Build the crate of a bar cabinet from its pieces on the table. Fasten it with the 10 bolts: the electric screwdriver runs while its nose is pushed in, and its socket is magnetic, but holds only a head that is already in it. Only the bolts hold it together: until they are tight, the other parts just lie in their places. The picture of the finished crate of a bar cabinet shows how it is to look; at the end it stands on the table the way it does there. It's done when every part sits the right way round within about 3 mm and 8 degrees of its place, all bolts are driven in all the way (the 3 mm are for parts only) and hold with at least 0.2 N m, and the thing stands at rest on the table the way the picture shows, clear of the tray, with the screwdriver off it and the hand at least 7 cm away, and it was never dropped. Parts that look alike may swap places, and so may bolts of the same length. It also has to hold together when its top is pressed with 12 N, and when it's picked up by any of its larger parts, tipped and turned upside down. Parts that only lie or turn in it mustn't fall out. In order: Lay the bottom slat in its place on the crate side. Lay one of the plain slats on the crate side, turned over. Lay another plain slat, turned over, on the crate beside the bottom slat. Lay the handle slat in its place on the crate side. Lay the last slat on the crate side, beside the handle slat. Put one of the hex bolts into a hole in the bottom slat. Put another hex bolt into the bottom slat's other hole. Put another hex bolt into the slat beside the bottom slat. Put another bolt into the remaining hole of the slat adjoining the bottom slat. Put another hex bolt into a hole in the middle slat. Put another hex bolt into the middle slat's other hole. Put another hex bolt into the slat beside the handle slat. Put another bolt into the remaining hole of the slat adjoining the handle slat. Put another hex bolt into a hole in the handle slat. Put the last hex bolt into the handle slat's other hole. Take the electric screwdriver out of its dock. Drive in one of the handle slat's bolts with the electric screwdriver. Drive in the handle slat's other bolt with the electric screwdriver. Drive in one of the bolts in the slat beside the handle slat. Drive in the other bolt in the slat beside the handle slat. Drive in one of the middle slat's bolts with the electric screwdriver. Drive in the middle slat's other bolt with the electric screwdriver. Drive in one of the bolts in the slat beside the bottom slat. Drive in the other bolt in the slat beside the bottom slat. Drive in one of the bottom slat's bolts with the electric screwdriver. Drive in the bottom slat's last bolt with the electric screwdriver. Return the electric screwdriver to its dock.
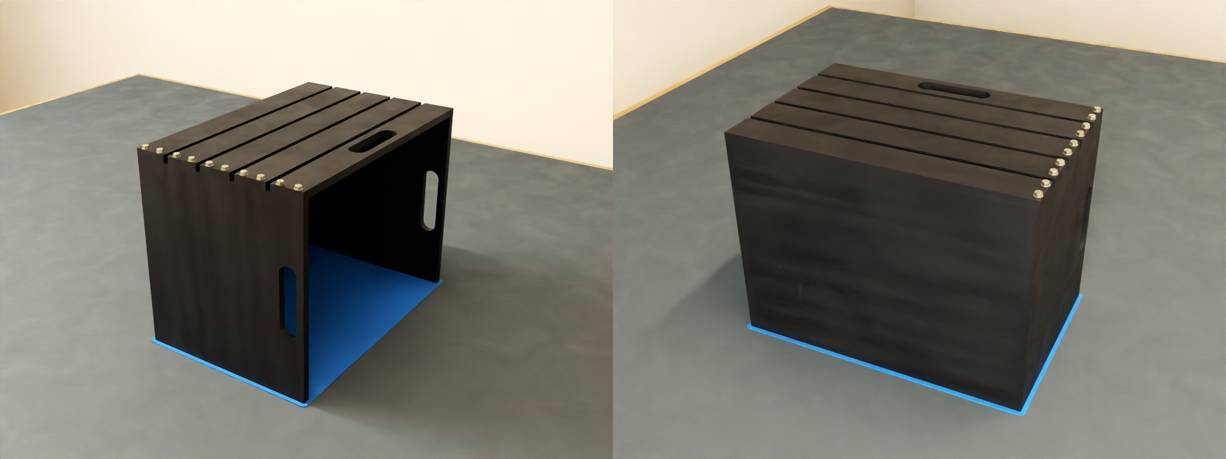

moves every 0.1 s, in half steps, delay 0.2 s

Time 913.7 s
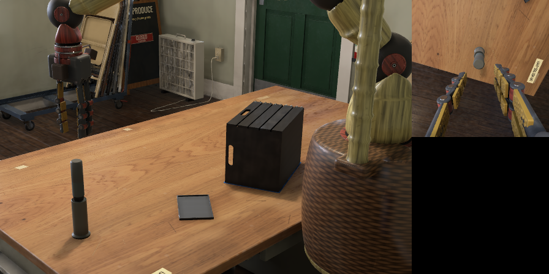C520 R422616593501600500590500457050e521508593

hold
hold
hold
hold
hold
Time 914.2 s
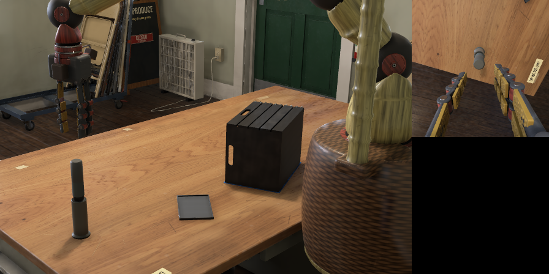C520 R422616593501600500590499457050e521508593

done
